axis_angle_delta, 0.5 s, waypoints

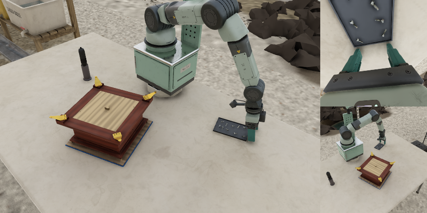R 13 531 780, -6 19 -98, -96 -29 0, 68. Camera 862 762 1583, -56 -52 -64, -68 73 0

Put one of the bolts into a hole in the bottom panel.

position: 0.1 -0.7 -0.2
